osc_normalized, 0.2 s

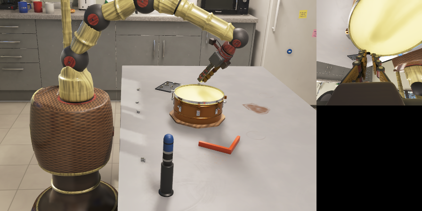R 623 -54 175, -37 51 -78, -75 -65 -7, 15. Base. Camera 264 -1623 694, 9 92 -39, 100 -8 3

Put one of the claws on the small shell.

[0.086, -0.131, -0.051, -0.013, 0.092, -0.130, 1.00, 0.000, 0.000, 0.000]
